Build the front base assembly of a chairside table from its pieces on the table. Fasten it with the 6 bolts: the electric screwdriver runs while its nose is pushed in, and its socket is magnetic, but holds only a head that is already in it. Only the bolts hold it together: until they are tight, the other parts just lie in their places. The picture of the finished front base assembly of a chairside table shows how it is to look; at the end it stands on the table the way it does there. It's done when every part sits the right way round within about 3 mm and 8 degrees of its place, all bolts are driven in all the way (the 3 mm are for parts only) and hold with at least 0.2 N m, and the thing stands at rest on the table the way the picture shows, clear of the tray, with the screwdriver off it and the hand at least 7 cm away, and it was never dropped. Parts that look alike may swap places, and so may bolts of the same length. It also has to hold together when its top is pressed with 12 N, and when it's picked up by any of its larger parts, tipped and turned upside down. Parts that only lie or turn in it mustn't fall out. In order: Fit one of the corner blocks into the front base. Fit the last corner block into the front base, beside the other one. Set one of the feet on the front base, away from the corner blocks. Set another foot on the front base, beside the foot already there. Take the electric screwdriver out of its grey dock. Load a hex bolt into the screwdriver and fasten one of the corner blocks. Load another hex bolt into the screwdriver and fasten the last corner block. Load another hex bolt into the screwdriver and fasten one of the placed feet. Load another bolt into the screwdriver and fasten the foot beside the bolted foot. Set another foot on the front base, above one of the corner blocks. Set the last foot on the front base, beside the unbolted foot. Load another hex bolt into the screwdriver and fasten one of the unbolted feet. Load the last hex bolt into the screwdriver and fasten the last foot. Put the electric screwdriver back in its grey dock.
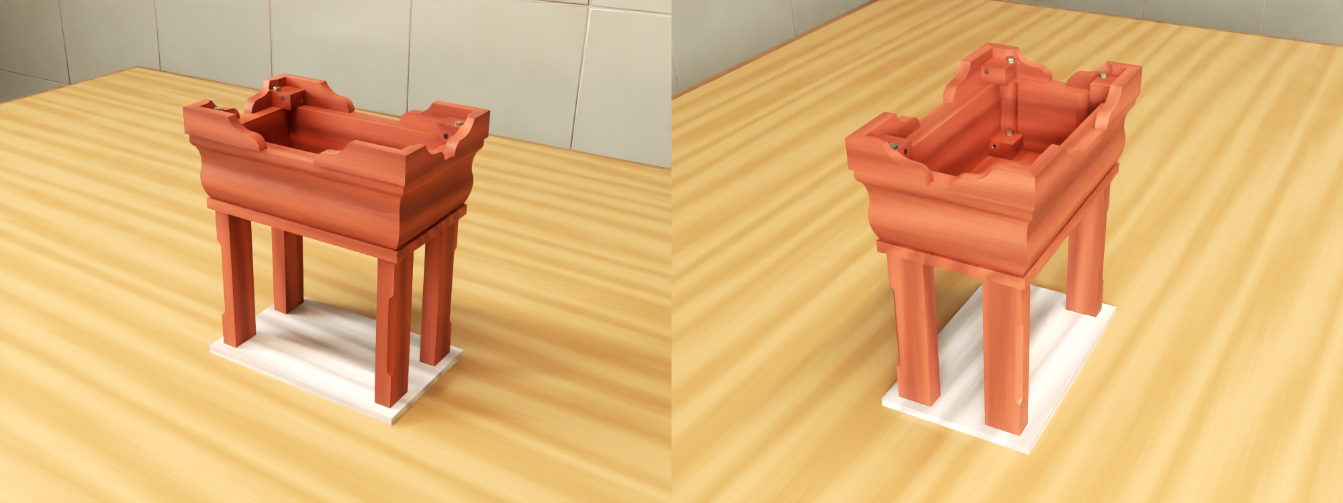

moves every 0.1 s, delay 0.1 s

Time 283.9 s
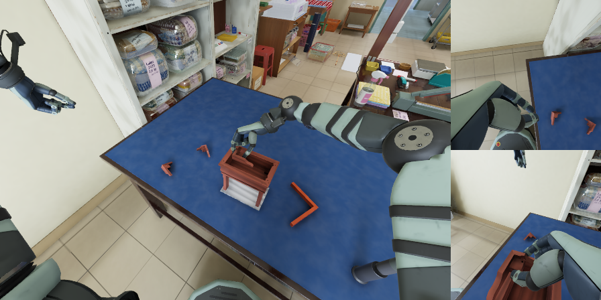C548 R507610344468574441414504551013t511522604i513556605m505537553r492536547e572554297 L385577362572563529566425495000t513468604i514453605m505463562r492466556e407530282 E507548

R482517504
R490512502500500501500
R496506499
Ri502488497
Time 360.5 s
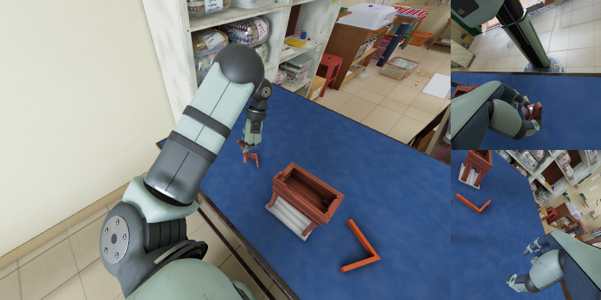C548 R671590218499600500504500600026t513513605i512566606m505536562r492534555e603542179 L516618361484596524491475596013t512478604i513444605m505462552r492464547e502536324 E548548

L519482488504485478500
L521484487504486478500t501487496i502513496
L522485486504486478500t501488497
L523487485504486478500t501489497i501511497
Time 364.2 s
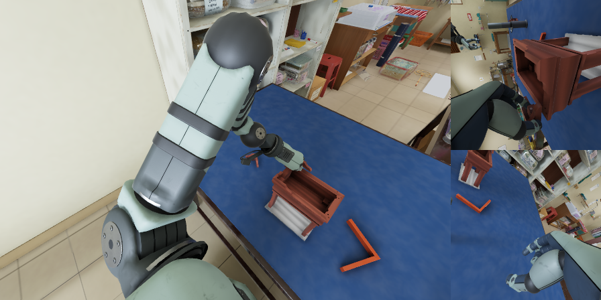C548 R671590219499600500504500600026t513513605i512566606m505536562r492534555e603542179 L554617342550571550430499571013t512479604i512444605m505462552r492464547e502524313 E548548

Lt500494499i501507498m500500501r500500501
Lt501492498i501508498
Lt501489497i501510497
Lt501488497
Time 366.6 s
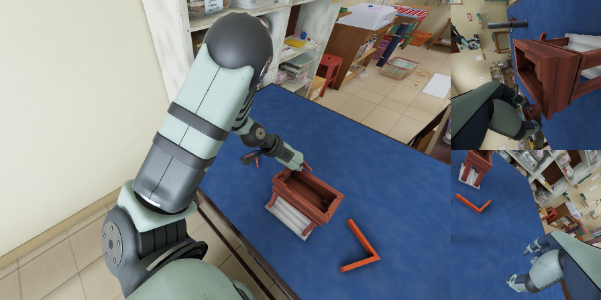C548 R671590219499600500504500600026t513513605i512566606m505536562r492534555e603542179 L554617342550571550430499571013t512479604i512444605m505462552r492463547e502524313 E548548

hold
Lt502485497i502514496
Lt502486497
L499502500499500499500t502487497i502513496
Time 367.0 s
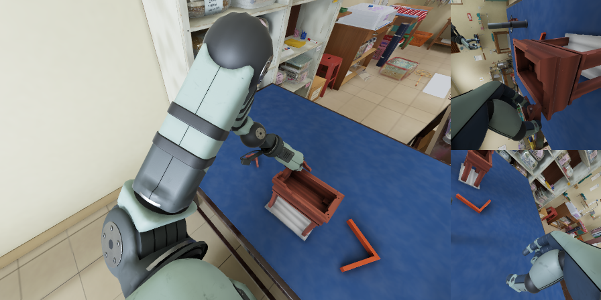C548 R671590219499600500504500600026t513513605i512566606m505536562r492534555e603542179 L554617342550571550430499571013t511479604i513444605m505462552r492463547e502524313 E548548

L499503500498501499500t501489497i502512497
L498503501498501499500t501491498i502510498
L498503501498500499500t501492498i502509498
L498503500498500498500i501508498
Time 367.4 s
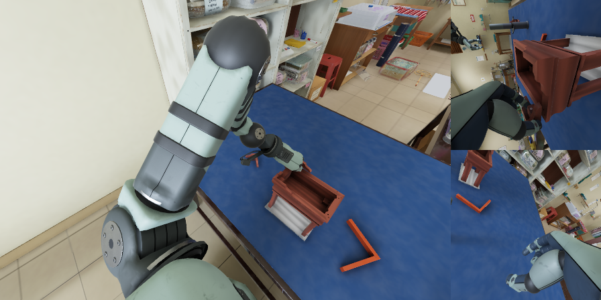C548 R671590219499600500504500600026t513513605i512566606m505536562r492534555e603542179 L554618342551571548430501572013t512479604i513444605m505462552r492463547e501526315 E548548

L499503500t501494499i501507498m500500501r500501501
L499503500i500506498m500500502
L499503500
L498502500499500500500t501491498i501508498
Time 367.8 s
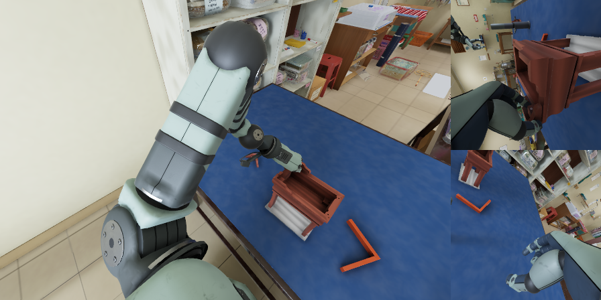C548 R671590219499600500504500600026t513513605i512566606m505536562r492534555e603542179 L555620342552571547430504572014t512480604i513444605m505462553r492464547e501527317 E548548

L498502500t501487497i502511497
Lt501485496i502513496m500500499
Li502515496r500500499
Lt502485496
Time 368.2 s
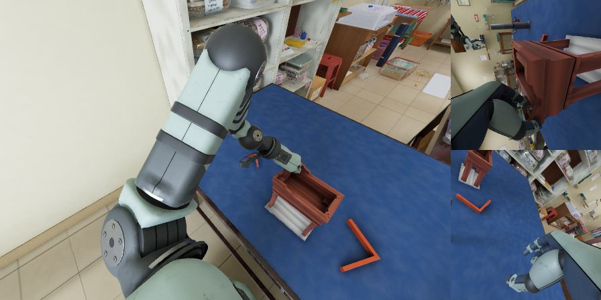C548 R671590219499600500504500600026t513513605i512566606m505536562r492534555e603542179 L554621342552572546430504572013t511479604i513444605m505462554r492464548e501528318 E548548

L499500500
Lt502487497i502514496e493499505
Lt502489497i502512496
Lt501490498i501510497
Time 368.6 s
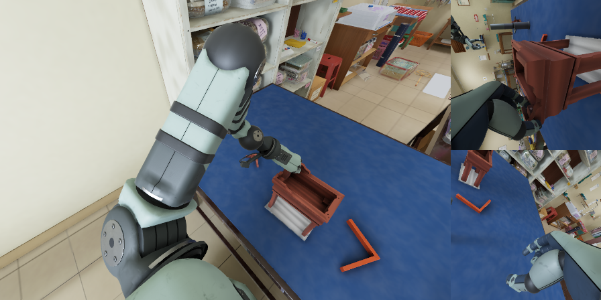C548 R671590219499600500504500600026t513513605i512566606m505536562r492534555e603542179 L554621342552572546430504572013t512479604i513444605m505462553r492464547e499528319 E548548

Lt501491498i501509497
Lt501489498i501511497
Lt501488497i502512497
Lt501486496i502513496
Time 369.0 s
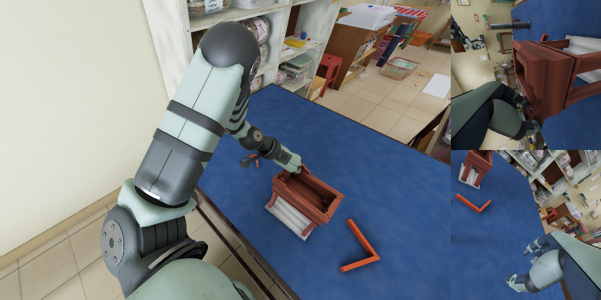C548 R671590219499600500504500600026t513513605i512566606m505536562r492534555e603542179 L554621342552572546430504572013t512479604i513444605m505462553r492464547e499528319 E548548

hold
Lt501488497
Lt501487497
Lt501486497i502514496
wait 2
Lt501487497i501513497
Lt501488497i501512497
Lt501490497i501511497
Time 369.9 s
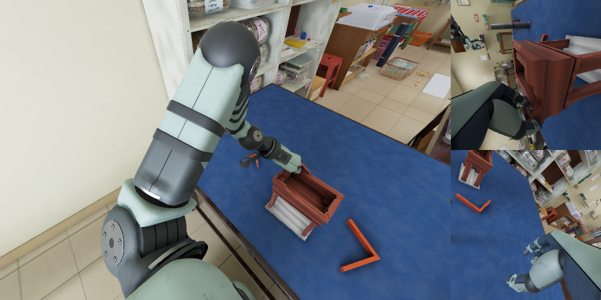C548 R671590219499600500504500600026t513513605i512566606m505536562r492534555e603542179 L554621342552572546430504572013t512479604i513444605m505462553r492464547e499528319 E548548

Lt501492498i501508497
Lt501494499i501507498
Lm500500501r500500501
Lt501489498i502510498
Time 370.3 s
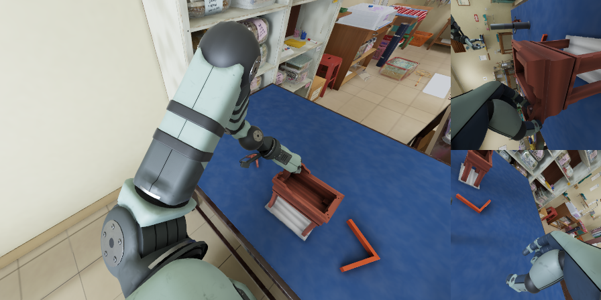C548 R671590219499600500504500600026t513513605i512566606m505536562r492534555e603542179 L554621342552572546430504572013t512479604i513444605m505462553r492464547e499528319 E548548

Lt501484496i502515496
Lt501485496m500500499
Lt501487497i502513496r500499499
Lt501489498i502511497
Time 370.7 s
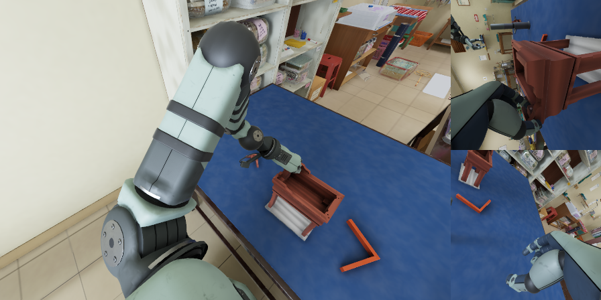C548 R671590219499600500504500600026t513513605i512566606m505536562r492534555e603542179 L554621342552572546430504572013t512479604i512444605m505462554r492464548e499528319 E548548

Lt501491498i502510498
Li501509498
Lt501493498i501508498
Lt501494498i501507498r500501501
Lt500495499i500505499m500500501
Lt500493499i500506498m500500502r500501502
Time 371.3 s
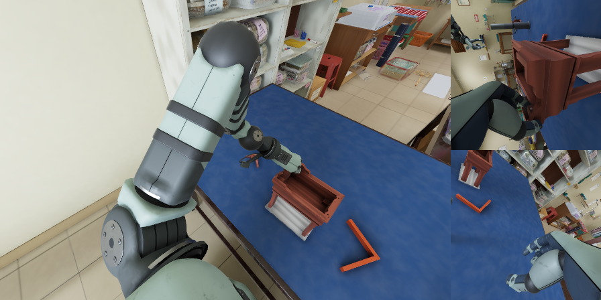C548 R671590219499600500504500600026t513513605i512566606m505536562r492534555e603542179 L554621342552572546430504572014t512479604i513444605m506462553r492464547e499528319 E548548

Lt500489498i501511497
Lt501486497i502513496m500500501r499500500
Lt501487497m500500499
Lt501488497r500499499
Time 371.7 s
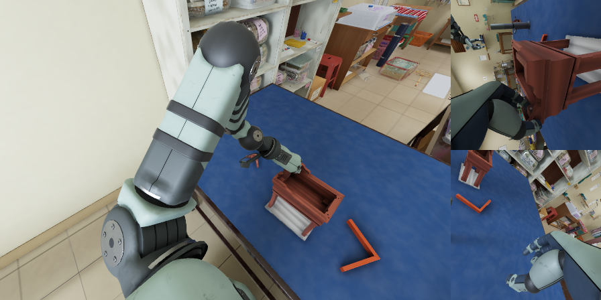C548 R671590219499600500504500600026t513513605i512566606m505536562r492534555e603542179 L554621342552572546430504572013t512479604i513444605m506462554r491465548e499528319 E548548

Li502512497r500499499
Lt501489497m500500499
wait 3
Li501511497
Lt501489498
hold
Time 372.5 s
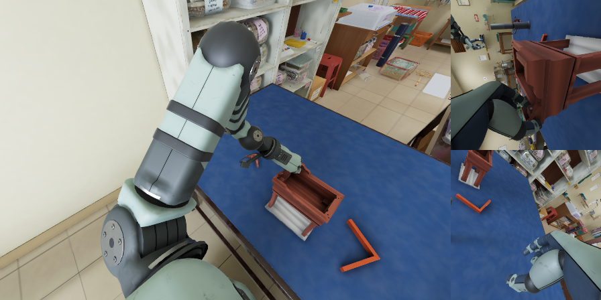C548 R671590219499600500504500600026t513513605i512566606m505536562r492534555e603542179 L554621342552572546430504572013t512479604i513444605m506462553r491463547e499528319 E548548

hold
Lt501490498
Lt501491498i502509498
Lt501492498i501509498
Li501508498
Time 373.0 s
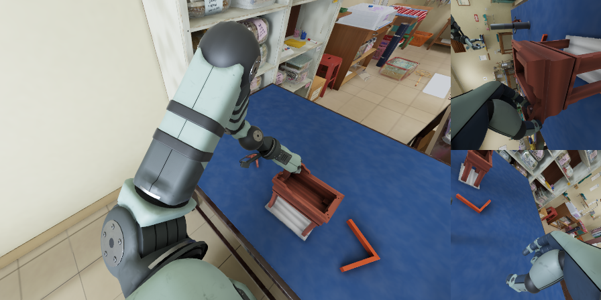C548 R671590219499600500504500600026t513513605i512566606m505536562r492534555e603542179 L554621342552572546430504572013t512479605i513444605m506462553r491463547e499528319 E548548

Lt500495499i500505499
Lt500499500i500501500
Lt500501500i501500500
Li501499500
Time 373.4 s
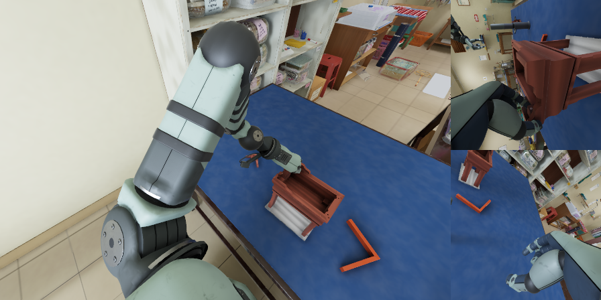C548 R671590219499600500504500600026t513513605i512566606m505536562r492534555e603542179 L554621342552572546430504572015t512480605i513443606m506462553r491463547e499528319 E548548

Lt500501500
Lt500501500i500499500
Lt500504500i500496500
Lt501507500i500493500m500501504r500501503
Li500493500m500500505r500502505
Lm500500505r500502506
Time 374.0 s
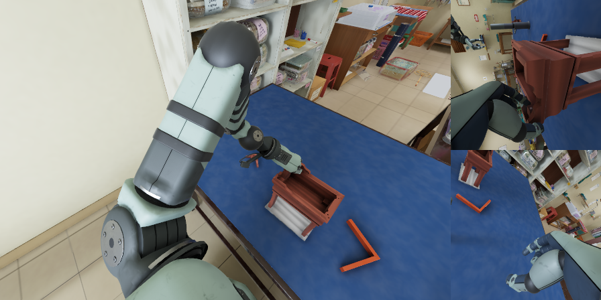C548 R671590219499600500504500600026t513513605i512566606m505536562r492534555e603542179 L554621342552572546430504572023t512485605i513437606m506463555r491464549e499528319 E548548

Li499498500m500500505r500501505
Lm500500504
Lm500500503
hold
hold
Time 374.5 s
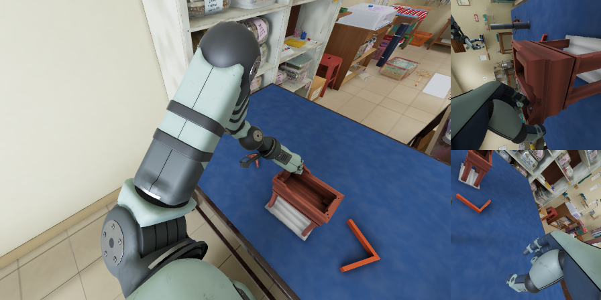C548 R671590219499600500504500600026t513513605i512566606m505536562r492534555e603542179 L554621342552572546430504572027t512488605i512434606m506463562r491466555e499528319 E548548

Lm500500501
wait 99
L497498499
L495495497
L492491493t500502500i500498500
L488485490t500505500i500495500
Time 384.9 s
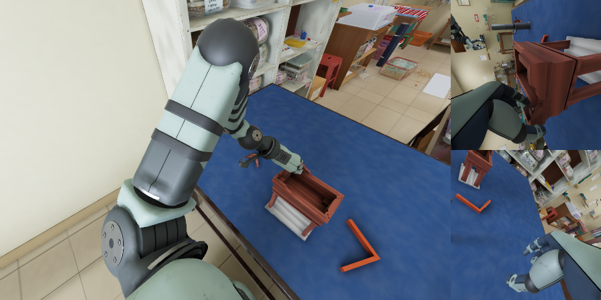C548 R671590218499600500504500600026t513513605i512566606m505536562r492534555e603542179 L553620341552572546430504572027t512488605i512434606m506463562r491466555e498527318 E548548

L488478487499500500500t500506500i500494500
L497471483495499500500
L507468480489498500500
L513471479481498501500
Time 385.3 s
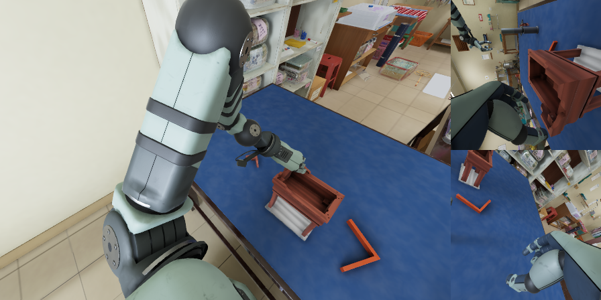C548 R671590218499600500504500600026t513513605i512566606m505536562r492534555e603542179 L552609335551574543429508570035t512493605i512428606m506463562r491466555e495519311 E548548

L516475481476497502500
L517481483474496502500
L517485484473495502500
L516487485473495502500
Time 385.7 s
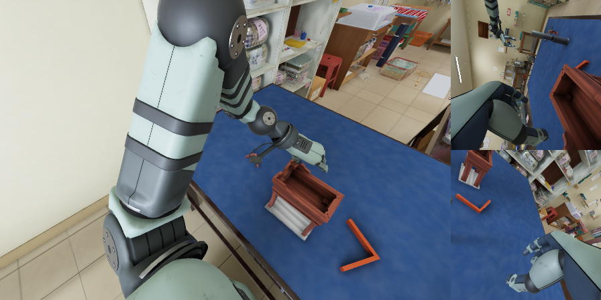C548 R671590219499600500504500600026t513513605i512566606m505536562r492534555e603542180 L559600326548586517425530559036t512494605i512428606m506463562r491466555e492515306 E548548

L516489486474495502500
L516491487474495503500
L516492487474495504500
L515492487474495504500
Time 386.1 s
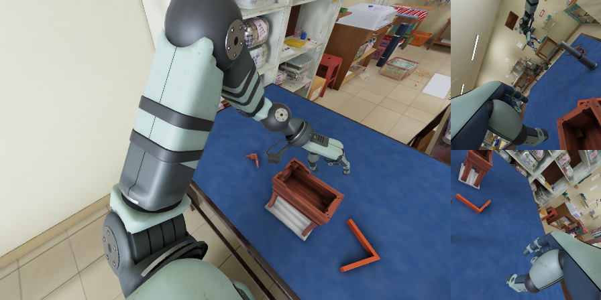C548 R671590219499600500504500600026t513513605i512566606m505536562r492534555e603542179 L567596318544589485420546538036t512494605i512428606m506463562r491466555e492518311 E548548

L514492488474495503500
L515493488474495503500
L516494488475495504500
L516495488475495505500
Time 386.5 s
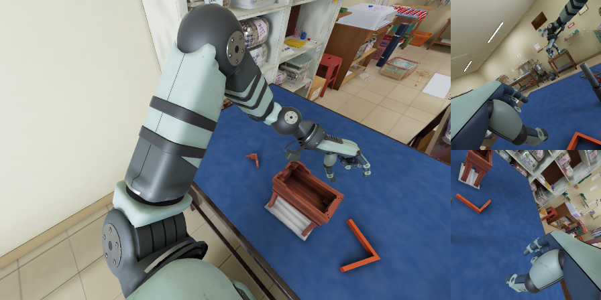C548 R671590219499600500504500600026t513513605i512566606m505536562r492534555e603542179 L574592312541579454415551512036t512494605i512428606m506463562r491466555e493523318 E548548

L515495488474495505500
L515495488474495504500
L515496488475495504500
L516496487475495505500e512517506
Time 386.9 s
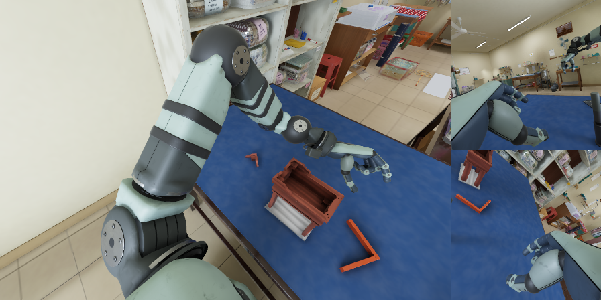C548 R671590219499600500504500600026t513513605i512566606m505536562r492534555e603542179 L582590306541559430412544486036t512494605i512428606m506463562r491466555e495530323 E548548

L516496486474495505500
L516496485474495504500
L516496486474495504500
L517497486475496505500
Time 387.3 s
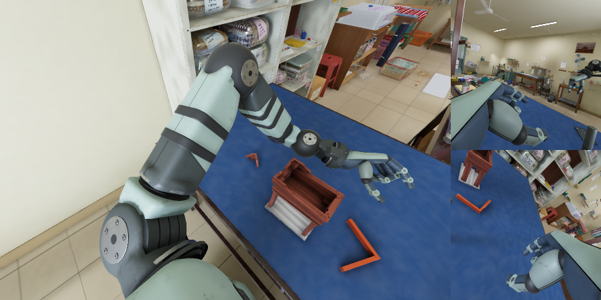C548 R671590218499600500504500600026t513513605i512566606m505536562r492534555e603542179 L590587299543531415411528464036t512494605i512428606m506463562r491466555e500536326 E548548

L517497485475496504500
L518497485477497504500
L517497485481497503500
L514496486487498502500
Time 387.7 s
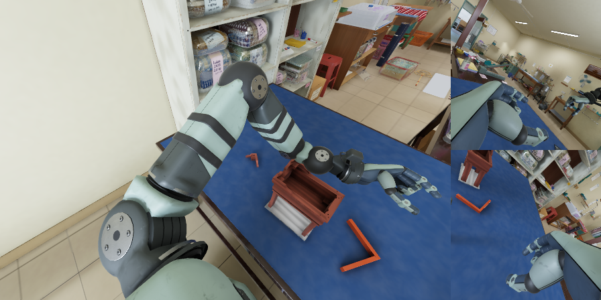C548 R671590219499600500504500600026t513513605i512566606m505536562r492534555e603542179 L599585292547502412412507453036t512494605i512428606m506463562r491466555e505544327 E548548

L510495490493499501500
L504496495497499500500
hold
hold
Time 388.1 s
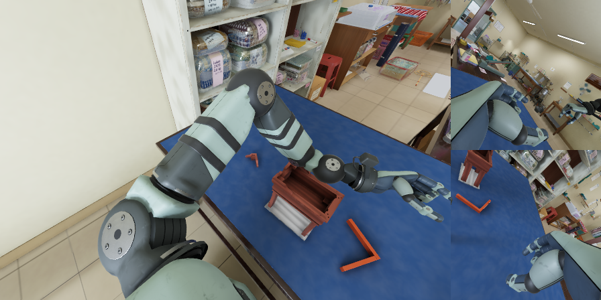C548 R671590219499600500504500600026t513513605i512566606m505536562r492534555e603542179 L603583289549493413413501451036t512494605i512428606m506463562r491466555e509546326 E548548

hold
hold
hold
B498495500
B493485500
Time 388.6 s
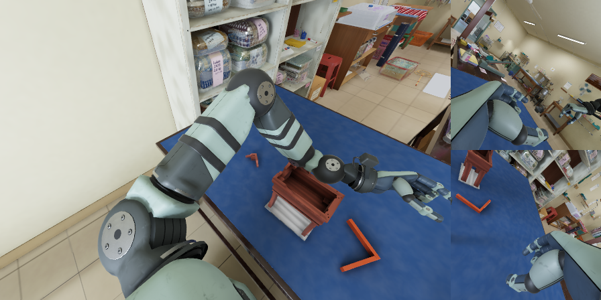C548 R671590219499600500504500600026t513513605i512566606m505536562r492534555e603542179 L603583289549493413413501451036t512494605i512428606m506463562r491466555e509546326 E548548

B487474500
B481463500
B477455499
B475449499
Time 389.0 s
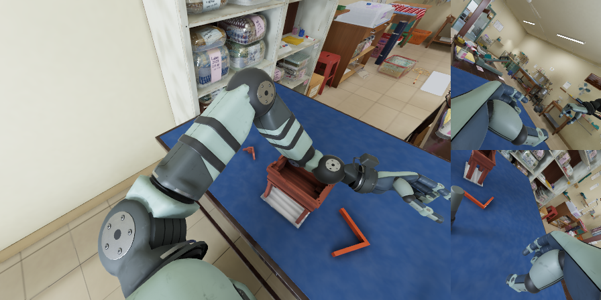C548 R671589218499600500504500600026t513513605i512566606m505536562r492534555e602542180 L603583288549493413413501451036t512494605i512428606m506463562r491466555e508546327 E548548

B474447499
B474448500
B475451500
B478457500
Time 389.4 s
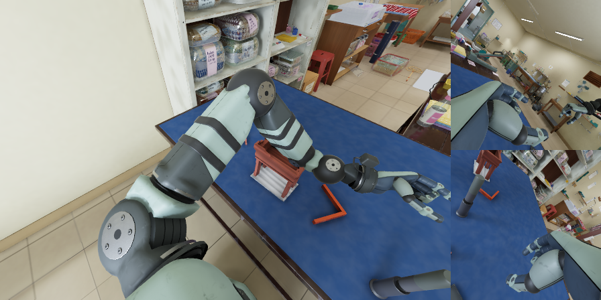C548 R671590219499600500504500600026t513513605i512566606m505536562r492534555e602542183 L603583289549494413413501451036t512494605i512428606m506463562r491466555e508546330 E548548

B483466500
B489476499
B494488499
hold
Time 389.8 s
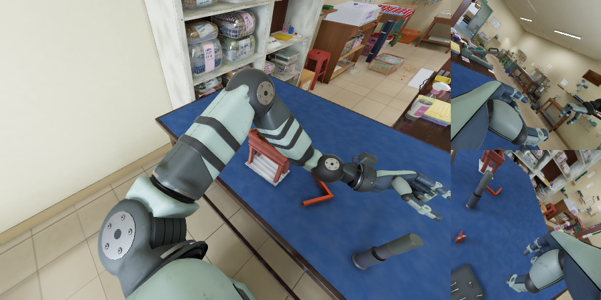C548 R671590220499600500504500600026t513513605i512566606m505536562r492534555e602542182 L603583290549494413413501451036t512494605i512428606m506463562r491466555e508546329 E548548

hold
L497499500
hold
hold
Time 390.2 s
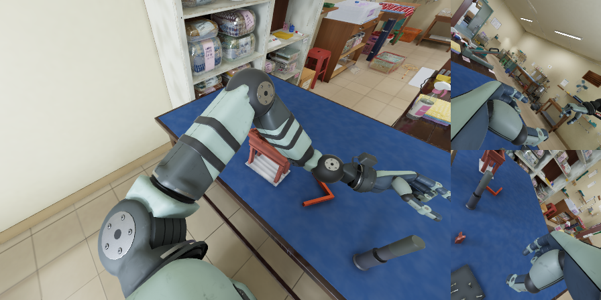C548 R671589219499600500504500600026t513513605i512566606m505536562r492534555e603542179 L603583289549493413413501451036t512494605i512428606m506463562r491466555e509546325 E548548

hold
hold
hold
hold
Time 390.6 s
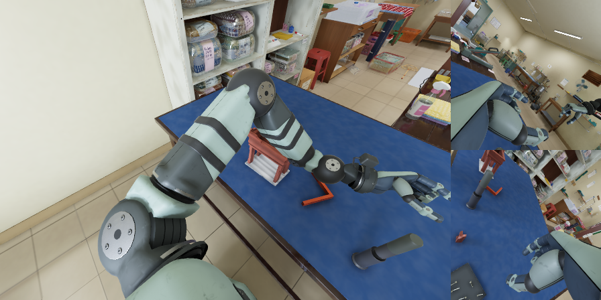C548 R671590219499600500504500600026t513513605i512566606m505536562r492534555e603542179 L603583289549493413413501451036t512494605i512428606m506463562r491466555e509546326 E548548

hold
hold
E495500
E478500
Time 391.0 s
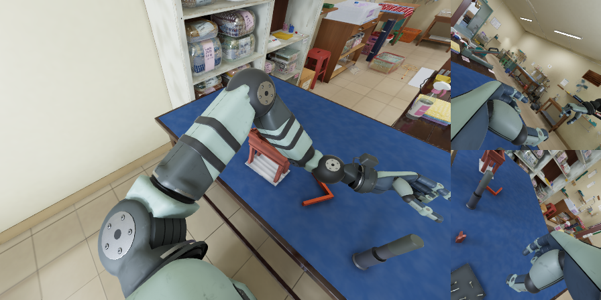C548 R671590219499600500504500600026t513513605i512566606m505536562r492534555e603542179 L603583289549493413413501451036t512494605i512428606m506463562r491466555e509546326 E548548

E449500
E416500
E387500
E365500
